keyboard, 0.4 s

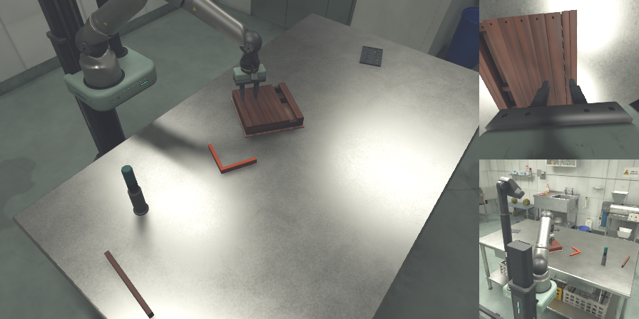R 39 845 1068, 0 100 0, -97 0 -24, 39. Base. Camera 933, 0 75 66, 100 0 0

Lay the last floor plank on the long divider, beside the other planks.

> r25 z4
